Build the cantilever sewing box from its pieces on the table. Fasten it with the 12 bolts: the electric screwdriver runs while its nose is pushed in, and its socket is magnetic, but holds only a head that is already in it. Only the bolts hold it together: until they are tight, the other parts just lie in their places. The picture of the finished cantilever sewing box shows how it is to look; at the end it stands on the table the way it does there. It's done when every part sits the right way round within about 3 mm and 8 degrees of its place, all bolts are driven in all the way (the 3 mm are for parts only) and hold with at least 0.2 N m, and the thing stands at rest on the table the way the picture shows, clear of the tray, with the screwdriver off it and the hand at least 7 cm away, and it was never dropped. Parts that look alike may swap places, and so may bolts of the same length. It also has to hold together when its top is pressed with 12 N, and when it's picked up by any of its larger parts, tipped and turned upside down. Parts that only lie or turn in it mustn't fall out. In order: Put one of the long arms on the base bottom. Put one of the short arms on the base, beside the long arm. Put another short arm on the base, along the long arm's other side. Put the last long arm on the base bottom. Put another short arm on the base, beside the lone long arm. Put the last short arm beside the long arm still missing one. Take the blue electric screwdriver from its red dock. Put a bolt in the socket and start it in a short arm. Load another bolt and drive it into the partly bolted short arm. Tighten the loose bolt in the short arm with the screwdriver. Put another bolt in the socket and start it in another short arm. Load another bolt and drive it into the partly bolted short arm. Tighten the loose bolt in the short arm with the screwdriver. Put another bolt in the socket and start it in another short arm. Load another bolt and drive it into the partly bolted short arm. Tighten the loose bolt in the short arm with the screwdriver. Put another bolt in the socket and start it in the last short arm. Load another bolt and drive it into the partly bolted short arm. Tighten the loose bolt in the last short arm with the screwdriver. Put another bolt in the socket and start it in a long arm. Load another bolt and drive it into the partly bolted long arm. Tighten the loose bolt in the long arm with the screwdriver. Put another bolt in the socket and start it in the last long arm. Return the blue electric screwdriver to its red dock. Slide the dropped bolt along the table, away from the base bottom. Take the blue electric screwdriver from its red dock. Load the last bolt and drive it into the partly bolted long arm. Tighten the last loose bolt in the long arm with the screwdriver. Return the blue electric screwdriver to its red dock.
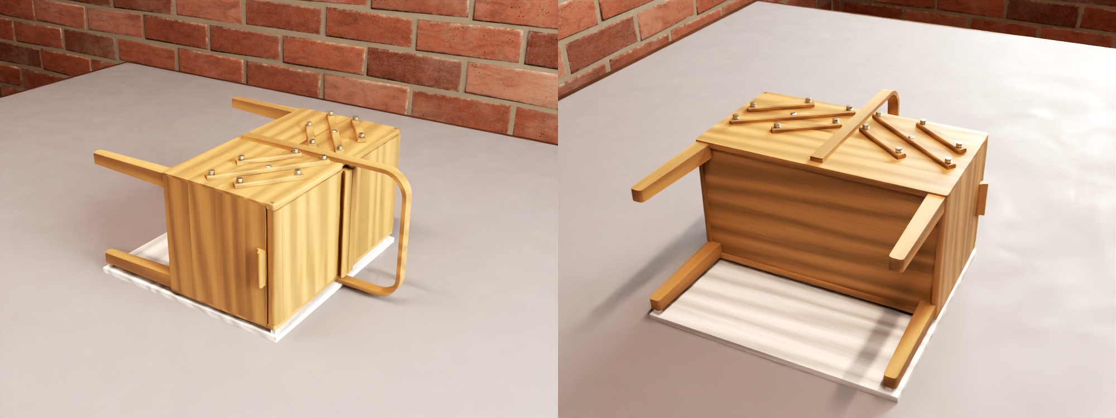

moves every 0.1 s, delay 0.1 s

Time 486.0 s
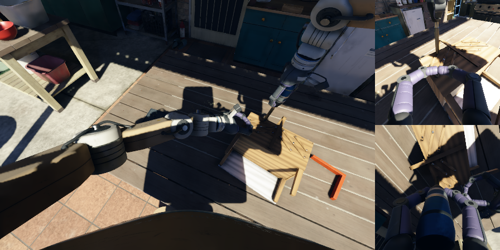C555 R582602350495600498412495453023t500479645i500518645e597513299 L559623344585537537538506408000t500507629i500495630e454578290 E500555

hold
hold
hold
hold
hold
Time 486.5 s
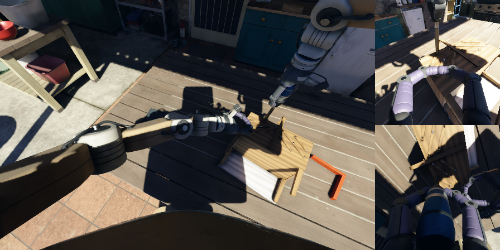C555 R582602350495600498412495453023t500479645i500518645e597513299 L559623344585537537538506408000t500507629i500495630e454578290 E500555

hold
R499501499
R498503499
R498503499
R499503499
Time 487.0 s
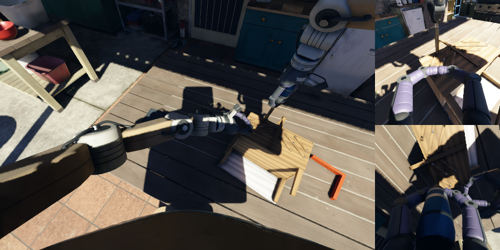C555 R582603350495600498412495453023t500479645i500518645e597514299 L559623344585537537538506408000t500507629i500495630e454578290 E500555

Ri500471486
hold
hold
R499501499
R499499499
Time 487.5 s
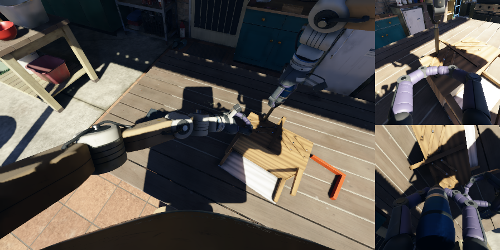C555 R582603350495600498412495452022t500479645i500518645e597514299 L559623344585537537538506408000t500507629i500495630e454578290 E500555

R499497498
hold
R499498499
R498499499
hold
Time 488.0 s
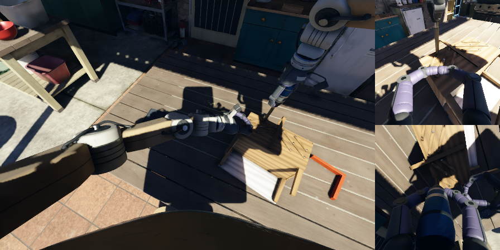C555 R582602350495600498412495453023t500479645i500518645e597514299 L559623344585537537538506408000t500507629i500495630e454578290 E500555

hold
hold
hold
hold
hold
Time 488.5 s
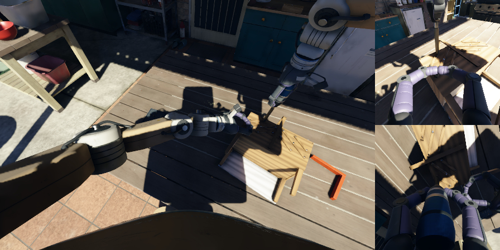C555 R582602350496600498412495453023t500479645i500518645e596514299 L559623344585537537538506408000t500507629i500495630e454578290 E500555

hold
hold
hold
hold
hold
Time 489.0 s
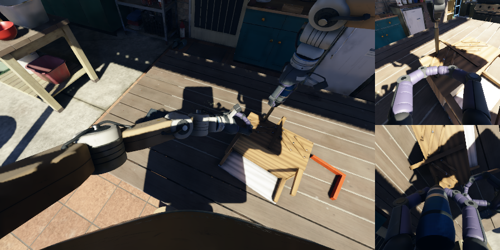C555 R582602350496600498412495453023t500479645i500518645e596514299 L559623344585537537538506408000t500507629i500495630e454578290 E500555

hold
hold
hold
hold
hold
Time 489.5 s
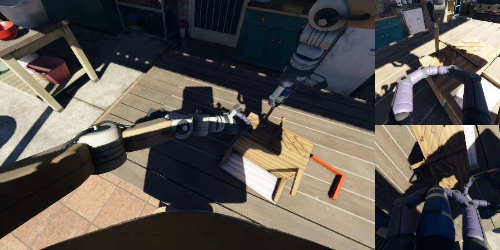C555 R582602350496600498412495453023t500479645i500518645e596514299 L559623344585537537538506408000t500507629i500495630e454578290 E500555

hold
hold
hold
hold
hold
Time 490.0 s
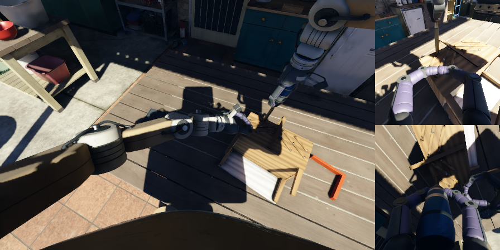C555 R582602350496600498412495453023t500479645i500518645e596514299 L559623344585537537538506408000t500507629i500495630e454578290 E500555

hold
hold
hold
hold
hold
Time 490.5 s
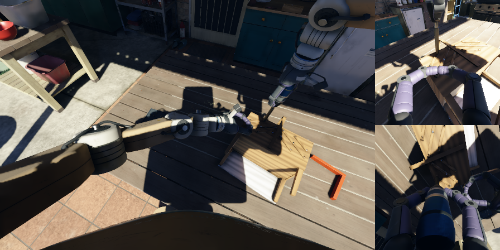C555 R582602350496600498412495453023t500479645i500518645e596514299 L559623344585537537538506408000t500507629i500495630e454578290 E500555

hold
hold
hold
hold
hold
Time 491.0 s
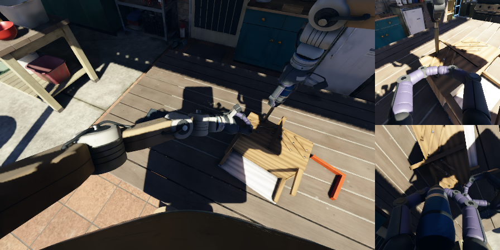C555 R582602350496600498412495453023t500479645i500518645e596514299 L559623344585537537538506408000t500507629i500495630e454578290 E500555

hold
hold
R499499498 L498498498
R499495498 L492495496e490499505
R499490499 L484490494
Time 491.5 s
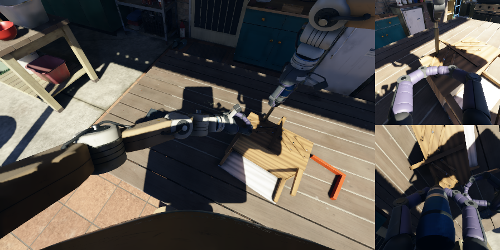C555 R582602350496600498412495453023t500479645i500518645e597513299 L558622343585537537538506408000t500507629i500495630e452578290 E500555

R499485499 L472486491502501501500
R498480498 L463483488504502503500
R499476497 L454485488509505508500e450492512
R498474497 L451490491515509512500t500498499i500503498
R499473497 L448495495519513517500i500504498
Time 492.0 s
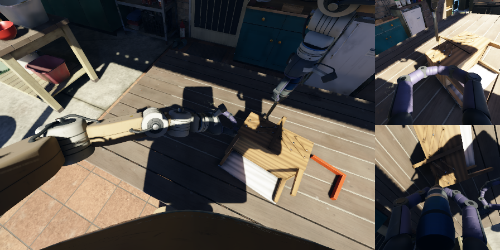C555 R582592350495600499412495453023t500479645i500518645e596508297 L539615339583541537530521407000t500507629i500495630e428576295 E500555

R498472497 L446498497522516519500e459469512
R498476498 L447499498522517520500t500497499
R499482499 L449500498521518520500t500498499
R500489498 L449500497521520521500t500497499
R499494498 L449500497521521521500i500505497
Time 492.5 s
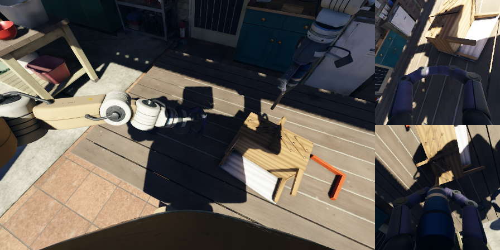C555 R582583350495600499412495453023t500479645i500518645e595503296 L516614338577554532494557418000t500506630i500495631e412564299 E500555

L447501497520522520500e473467500
L447501497518523520500
L446500498518524520500t500499499i500503498
L449500498517524519500t500501500i500499499
L448501498516526519500t500504500i500496500
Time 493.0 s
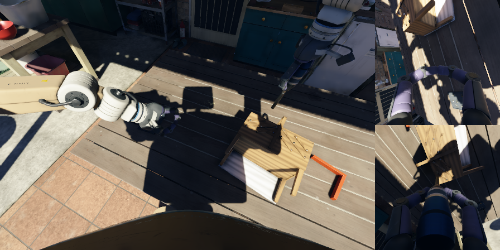C555 R582583350495600498412495453023t500479645i500518645e594503295 L490614336567570525445569454000t500506630i500495631e397548297 E500555

L449501499514526519500t500504500i500495500e486474494
R500498498 L448499499514527518500
L448497499513528518500
L448498499511529518500
L447499499510530517500t500501500i500499500
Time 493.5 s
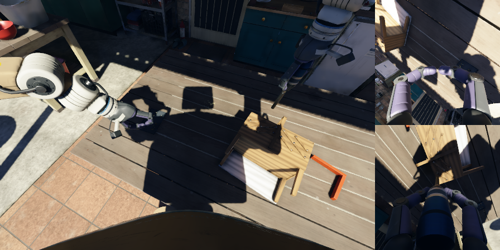C555 R582583350495600498412495453023t500479645i500518645e594503296 L463615333550585515414549510004t500510630i500490630e386534291 E500555

L448500499509530516500e494481494
Re495501502 L450499500508530516500
L451498500508531516500e498484496
L450500498506531516500t500501500i500499500
L449498499505531515500
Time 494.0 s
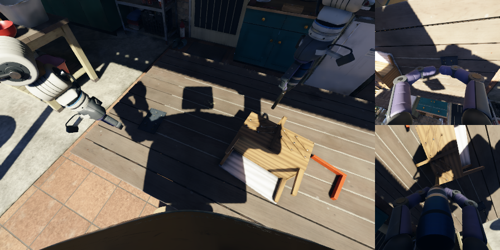C555 R582582350495600499412495453023t500479645i500518645e594502295 L436616331531595506424521562005t500511630i500489631e381526286 E500555

L448500497503532514500
L448500497502532513500e498498498
L449499497501531513500i500499500
L451499497500530513500e500502500
L454498498499529512500
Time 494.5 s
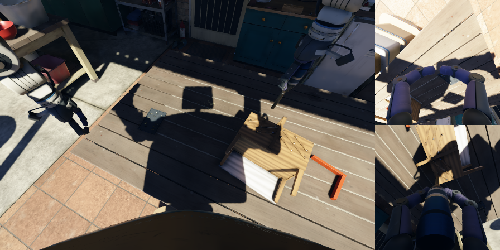C555 R582583350496600498412495453023t500479645i500518645e594503295 L410618328512599498462507592007t500512630i500488631e380524284 E500555

L465499498499523509500
L477498499499516506500
L488499499499508504500
hold
hold
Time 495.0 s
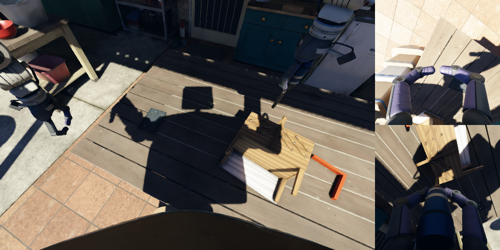C555 R582582350496600499412495453023t500479645i500518645e594502295 L395617327499600494492506599008t500512630i500488631e380523284 E500555

hold
hold
B500500497
B499501488
B498502474
B496503461
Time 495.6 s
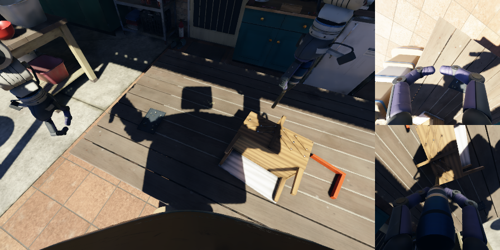C555 R582582350496600498412495453023t500479645i500518645e594502295 L395617327499600494491506599008t500512630i500488631e380523284 E500555

B495504449
B495505438
B494506431
B493507425
B493507423
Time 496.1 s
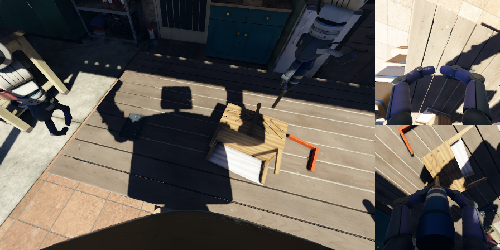C555 R582582350496600498412495453023t500479645i500518645e594502295 L395617327499600494491506599008t500512630i500488631e380523284 E500555

B493506422
B494506424
B494506431
B495505439
B495504450
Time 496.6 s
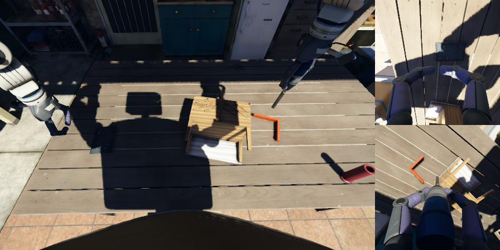C555 R582582350495600499412495453023t500479645i500518645e594502295 L395617327499600494491506599008t500512630i500488631e380523284 E500555

B496503462
B498502475
hold
hold
hold
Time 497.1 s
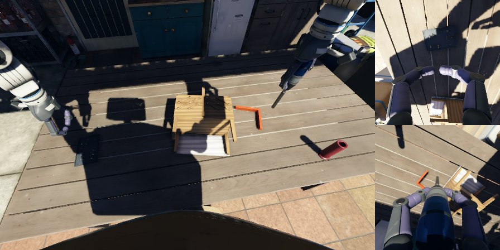C555 R582582350495600499412495453023t500479645i500518645e594502296 L395617327499600494491506599008t500512630i500488631e380523285 E500555

hold
hold
hold
hold
hold
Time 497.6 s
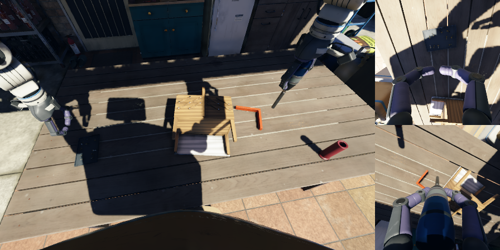C555 R582582350496600498412495453023t500479645i500518645e594502295 L395617327499600494491506599008t500512630i500488631e380523284 E500555

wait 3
L501501499
L501508499e502510505
L502517499
L502528499
L503537499
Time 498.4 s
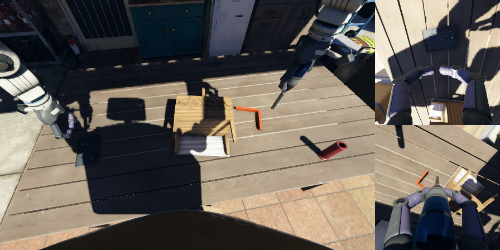C555 R582583350496600498412495453023t500479645i500518645e594503296 L396624328499600494491506599008t500512630i500488631e380527285 E500555

L503541500501501500500
L503543500
L502544499
L502542498e511533507
L501540498
